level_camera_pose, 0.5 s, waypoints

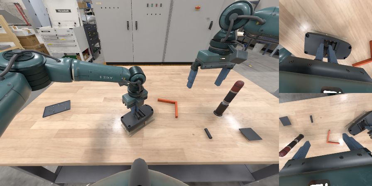R 251 221 333, 0 100 0, -99 0 -13, 108. L -25 402 356, -6 100 7, 79 0 61, 14. Base. Head 0 39. Camera 1267, 0 63 78, 100 0 0
R563555333500600500401500487108 L494600339494600507579500561014 B500500500 E500500

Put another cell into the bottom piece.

L494604339494600507579500561029
